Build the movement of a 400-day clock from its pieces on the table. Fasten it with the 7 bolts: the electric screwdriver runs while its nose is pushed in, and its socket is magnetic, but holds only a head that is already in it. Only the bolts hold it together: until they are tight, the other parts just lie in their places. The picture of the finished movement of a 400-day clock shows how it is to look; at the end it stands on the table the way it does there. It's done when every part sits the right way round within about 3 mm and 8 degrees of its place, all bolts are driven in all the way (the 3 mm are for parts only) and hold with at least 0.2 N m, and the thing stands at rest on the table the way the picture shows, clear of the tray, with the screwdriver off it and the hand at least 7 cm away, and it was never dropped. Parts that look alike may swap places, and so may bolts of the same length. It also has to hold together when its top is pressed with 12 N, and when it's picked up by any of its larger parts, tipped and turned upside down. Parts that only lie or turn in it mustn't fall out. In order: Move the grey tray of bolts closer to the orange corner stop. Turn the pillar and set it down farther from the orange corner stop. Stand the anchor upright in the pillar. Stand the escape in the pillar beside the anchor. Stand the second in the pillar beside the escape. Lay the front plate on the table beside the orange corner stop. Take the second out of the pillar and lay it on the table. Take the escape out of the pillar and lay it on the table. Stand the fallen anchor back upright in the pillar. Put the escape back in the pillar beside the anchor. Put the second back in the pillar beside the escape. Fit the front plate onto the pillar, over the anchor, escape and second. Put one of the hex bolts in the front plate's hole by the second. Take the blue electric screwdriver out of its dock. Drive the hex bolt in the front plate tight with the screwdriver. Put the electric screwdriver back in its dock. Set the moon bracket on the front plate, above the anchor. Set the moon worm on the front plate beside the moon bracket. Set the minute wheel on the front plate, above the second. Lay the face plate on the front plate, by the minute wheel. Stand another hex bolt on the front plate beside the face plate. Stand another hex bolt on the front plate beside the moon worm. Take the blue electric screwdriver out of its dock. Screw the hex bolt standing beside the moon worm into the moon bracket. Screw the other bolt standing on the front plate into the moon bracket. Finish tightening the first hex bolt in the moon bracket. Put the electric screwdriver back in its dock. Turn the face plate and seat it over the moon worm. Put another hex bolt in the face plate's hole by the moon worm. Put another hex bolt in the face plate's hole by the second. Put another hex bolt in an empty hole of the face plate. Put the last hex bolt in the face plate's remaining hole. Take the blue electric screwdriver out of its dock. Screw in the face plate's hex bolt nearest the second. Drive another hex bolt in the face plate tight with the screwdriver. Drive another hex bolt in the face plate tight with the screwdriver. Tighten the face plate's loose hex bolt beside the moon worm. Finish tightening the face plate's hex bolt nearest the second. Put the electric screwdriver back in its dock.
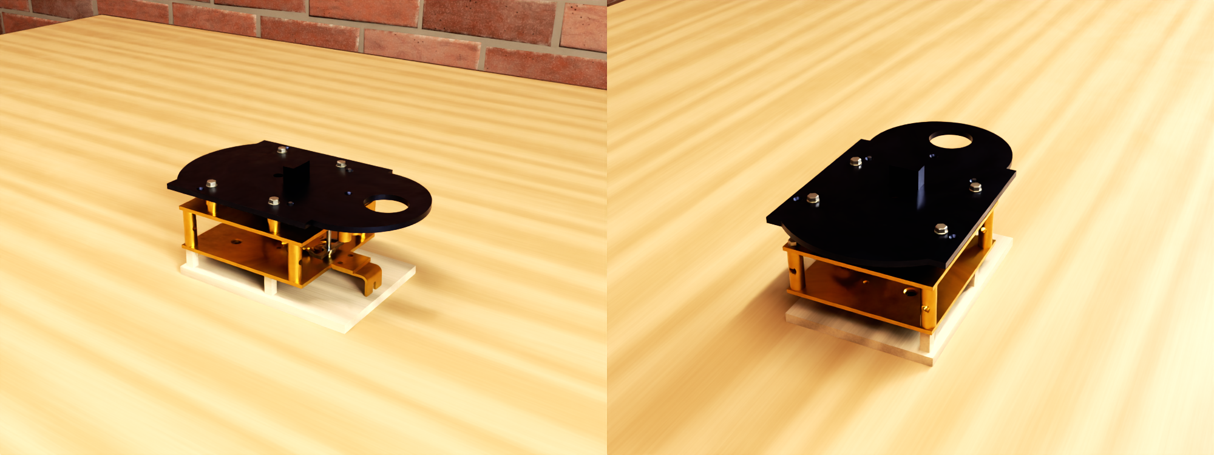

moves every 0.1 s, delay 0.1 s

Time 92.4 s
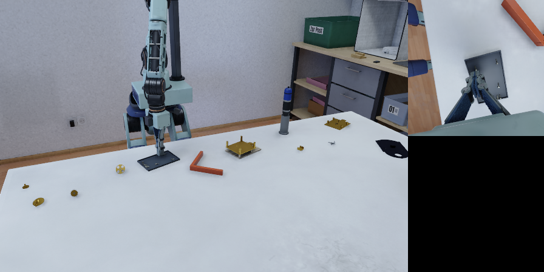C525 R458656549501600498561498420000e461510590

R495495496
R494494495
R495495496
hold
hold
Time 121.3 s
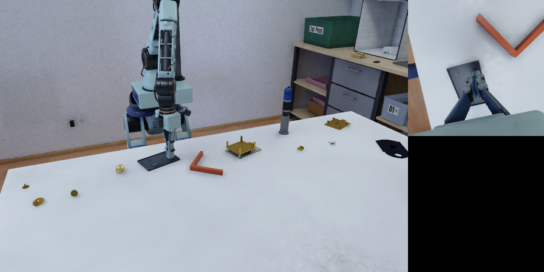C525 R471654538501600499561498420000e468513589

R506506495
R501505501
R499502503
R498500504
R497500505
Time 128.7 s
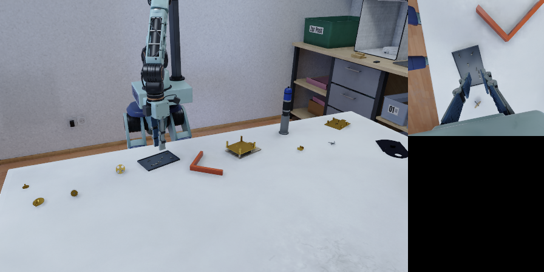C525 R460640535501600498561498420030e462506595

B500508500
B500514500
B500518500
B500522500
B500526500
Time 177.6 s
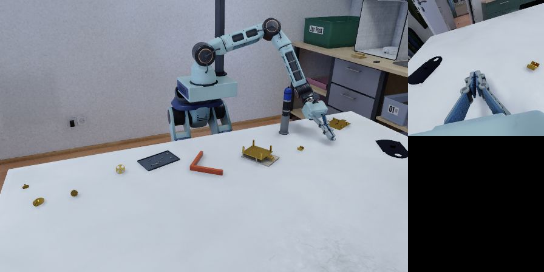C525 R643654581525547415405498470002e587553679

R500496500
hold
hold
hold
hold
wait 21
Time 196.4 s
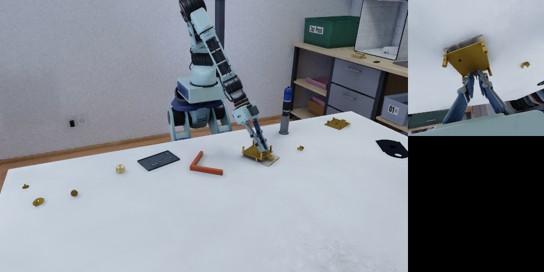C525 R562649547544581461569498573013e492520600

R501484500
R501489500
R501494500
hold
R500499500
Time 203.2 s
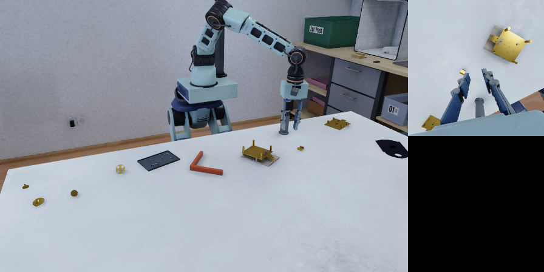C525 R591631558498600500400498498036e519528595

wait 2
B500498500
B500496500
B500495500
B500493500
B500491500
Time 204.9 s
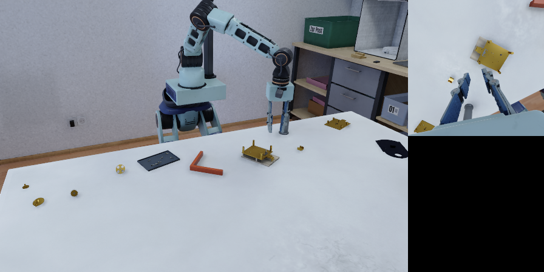C525 R574631552498600500400498498036e503528589

B500474500
B500473500
B500472500
B499470500
B499469499
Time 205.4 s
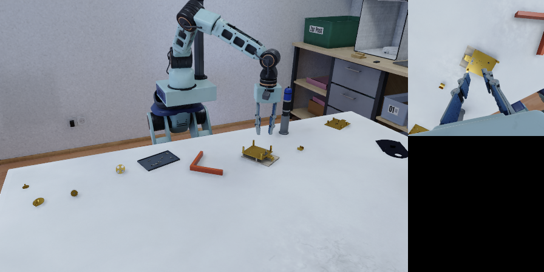C525 R561631547498600500400498498036e490528584

B500468499
R500500500 B500468500
B500466500
B500465500
B500464500
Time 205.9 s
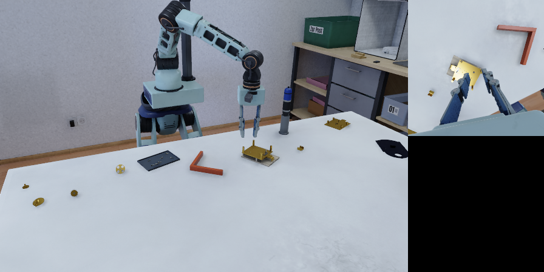C525 R544631541498600500400498498036e473528578

B500464500
B500464500
B500461500
B500461500
B500460500
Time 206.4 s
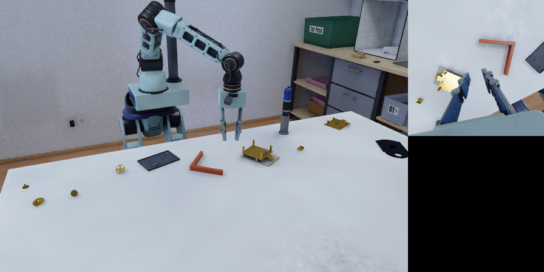C525 R528631534498600500400498498036e454528570

B500460500
B500461500
B500459500
B499459499
B499459499
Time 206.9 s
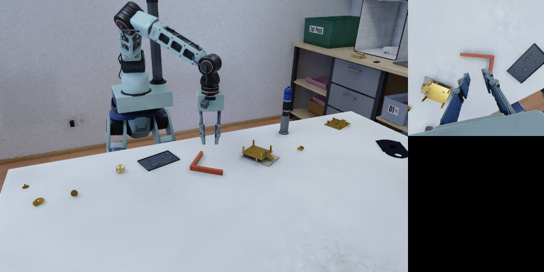C525 R505631526498600500400498498036e434528563

B500460500
B500459500
B500459500
B500459500
B500460500
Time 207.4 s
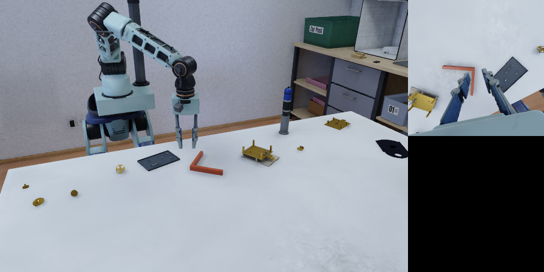C525 R484631518498600500400498498036e413528555

B500459500
B500460500
B500460500
B500461500
B500461500
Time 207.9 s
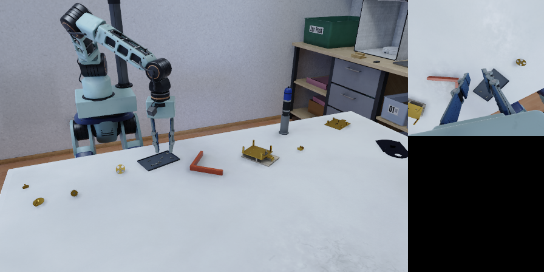C525 R463631510498600500400498498036e392528547

B500462500
B500463500
B500464500
B499463499
B499464499
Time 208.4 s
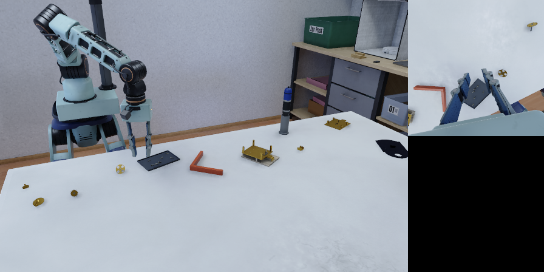C525 R444631503498600500400498498036e373528540

B500466500
B500467500
B500468500
B500468500
B500470500
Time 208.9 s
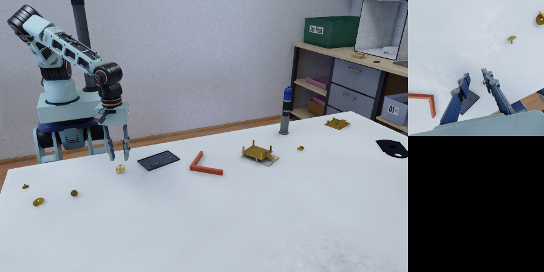C525 R426631496498600500400498498036e355528533

B500472500
B500473500
B500474500
B500475500
B500476500
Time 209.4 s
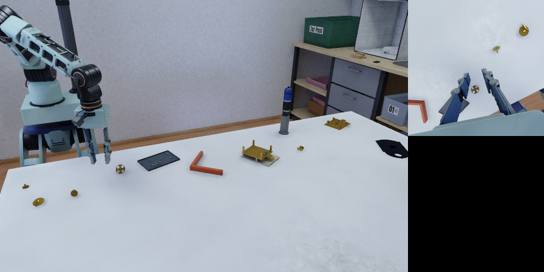C525 R412631490498600500400498498036e341528527

B500477500
B500480500
B500482500
B500482500
B500484500
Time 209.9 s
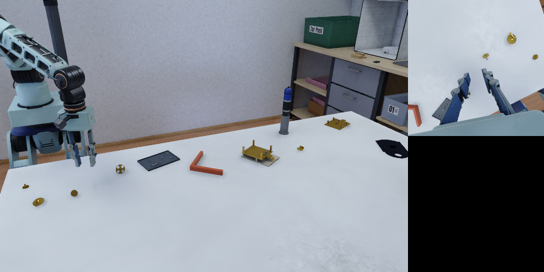C525 R401631486498600500400498498036e330528523

B500486500
B500487500
B500489500
B500491500
B500492500
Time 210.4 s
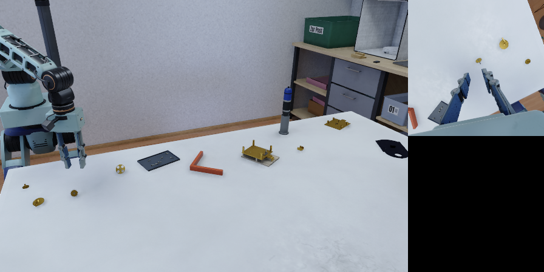C525 R394631483498600500400498498036e323528521

B500494500
B500496500
B500498500
hold
hold
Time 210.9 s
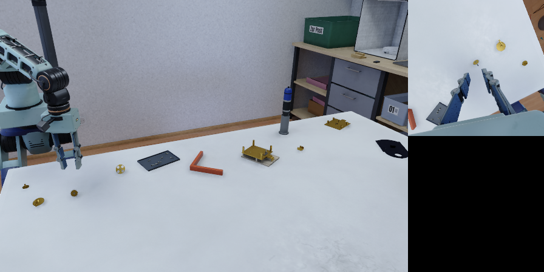C525 R391631482498600500400498498036e320528520

hold
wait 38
R497501499499500501500
R493502497497501503504
R486504493493502505500
R479506489488503508500
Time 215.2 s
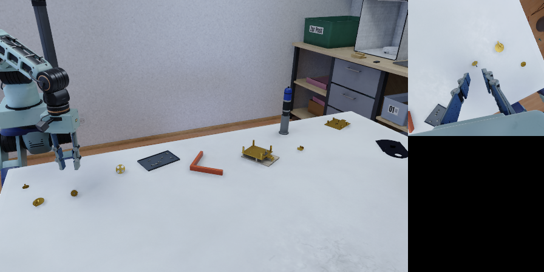C525 R390631482497600499400497498036e320528520

R475507485483503510500
R474506482478501510500
R482505484475498506500
R492504489474494501500
R505505500478489496500
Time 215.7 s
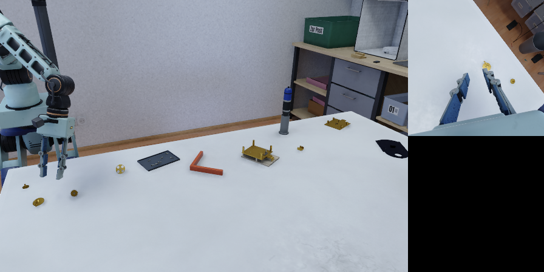C525 R378635475482594470402482505040e327520529

R514507513485486493500e510489518
R518511524491486492500
R519515529497487492500
R516518527501489494500
R512520520502492495500
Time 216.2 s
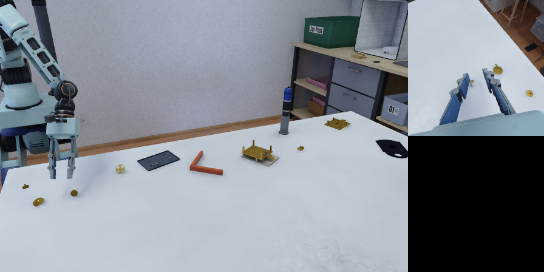C525 R384640482503581441401494486040e332514538

R508519510502495497500
R504517502
R502513497501499499500
R501509497
R500504498
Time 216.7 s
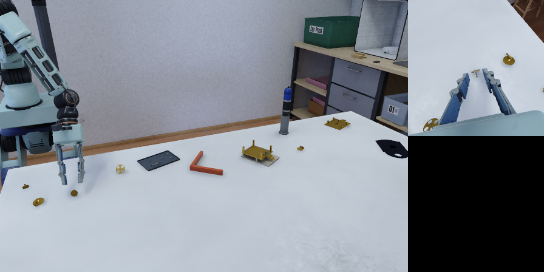C525 R388649487512582444403499478040e334519534

hold
hold
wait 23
R501502499
R501504497
R501507495
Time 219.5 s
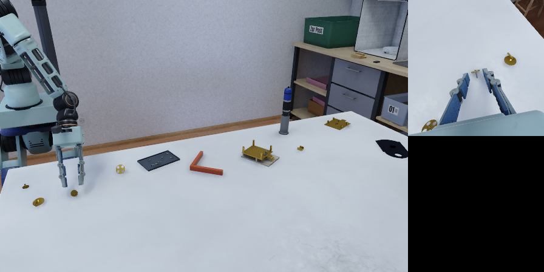C525 R388651486512582444403499478040e335520533

R502509494
R502511494
R502510495499500500500
R501506496
R501503498
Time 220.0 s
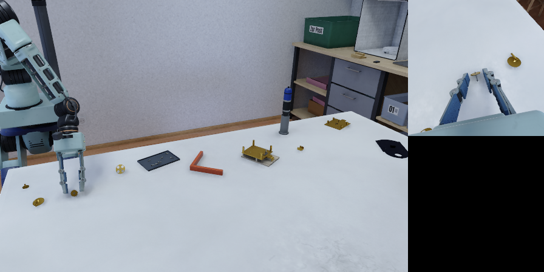C525 R389655483512582444403499478040e337524530

R500501499
hold
hold
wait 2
R500500500500500500474
hold
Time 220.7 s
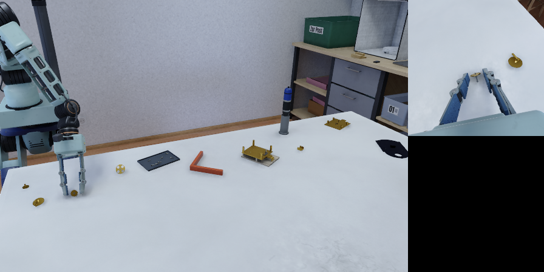C525 R389656482512581443402499478040e337525529

hold
hold
hold
hold
hold
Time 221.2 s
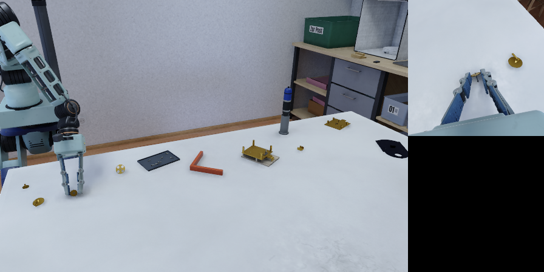C525 R389656482512581443402499478028e337525529

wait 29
R500497500
R500493499
R498486495500502501500
R494481489499504501500
R490476482498507502500e493489508
R485474475497510503500
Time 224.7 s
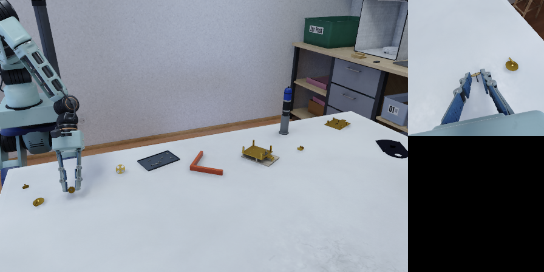C525 R389652481511581443402498480028e336521532

R480474470497513504500
R475477469497516504500
R469480470498518505500
R465483474500518506500
R461488480503520507500
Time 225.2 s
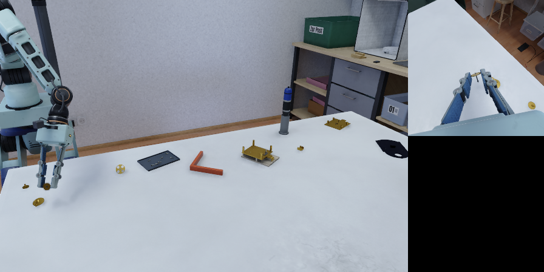C525 R376638465489579439401491507028e332518534

R460494488507522507500e493510486
R462500497512523506500
R468507506516522504500
R479513515519521501500
R489517521522519497500
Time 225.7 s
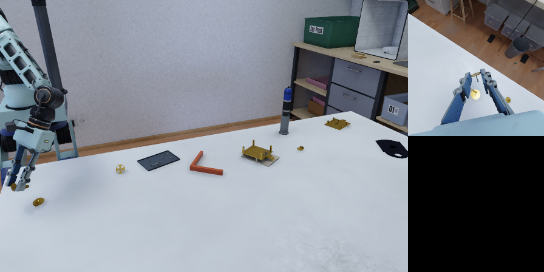C525 R356635461460584464412476541028e328523527

R501520526525517492500
R512521526525514488500
R523521525525511485500
R532519521523509481500
R538515516521507478500
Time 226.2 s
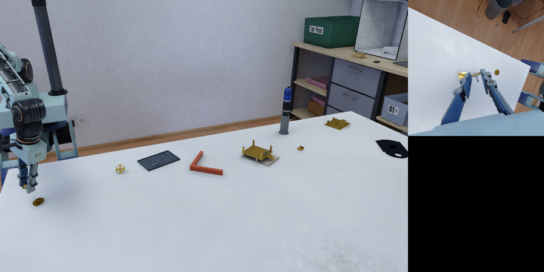C525 R359646473471594516421467552028e322538514

R540512510518505476500
R542511505515503474500
R541509501512503474500
R534508498508503478500
R524508498505502484500
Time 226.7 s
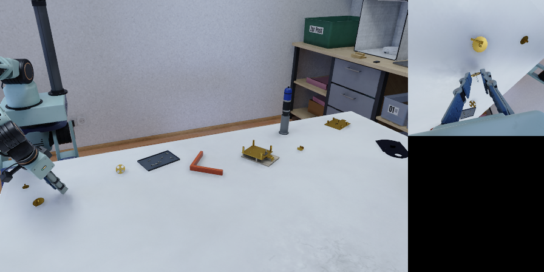C525 R380652478514586548415486550028e314558503

R515507499503501490500
R508504499501500495500
R502502499
hold
hold
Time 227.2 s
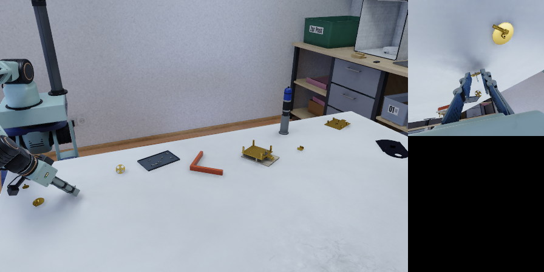C525 R387655477529580552414498551028e312566501

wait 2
R500501500
R500503500
R500504500
R500504500
R500503500
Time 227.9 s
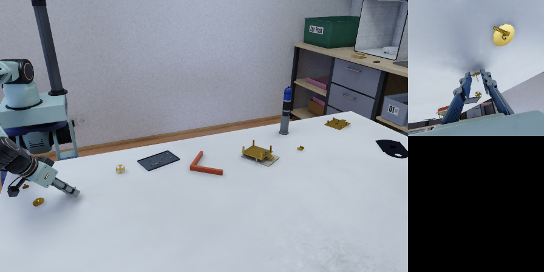C525 R387657477529580552414498551028e312567501

R500503500
R500504500
R500500500
hold
hold
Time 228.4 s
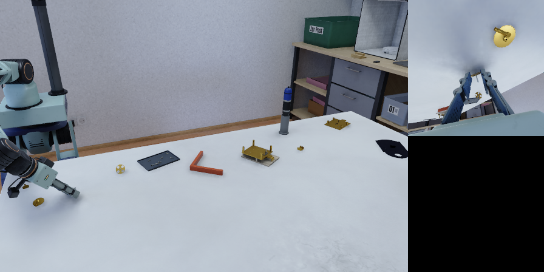C525 R387657477529580552414498551028e312568501

hold
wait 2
R500500500500500500515
R500500500500500500505
hold
hold
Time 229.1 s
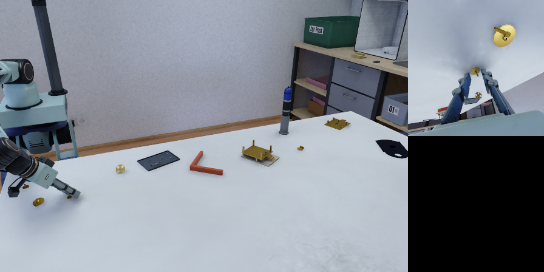C525 R387657477529580552414498551032e312567501

R500500500500500500507
hold
hold
hold
hold
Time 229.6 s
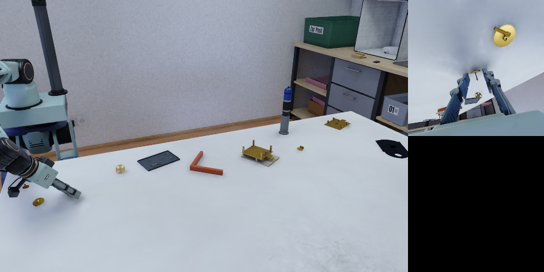C525 R387657477529580552414498551039e312567501

R500499500
R499498499
R498495497
R497492495
R497490494
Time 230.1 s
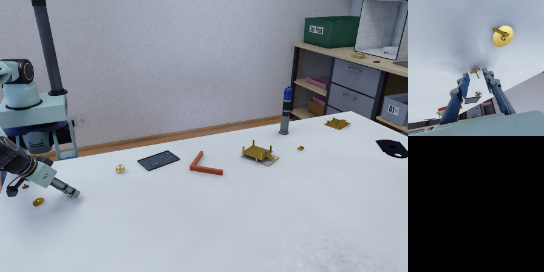C525 R386656476529580552414498551040e312567501

R497490494
R497491495
R497493496
R498496497
hold
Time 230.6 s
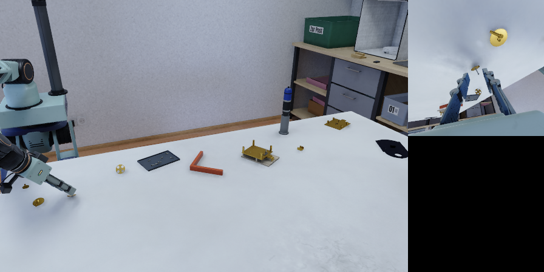C525 R385651474529580552414498551040e312565501

hold
hold
hold
hold
hold
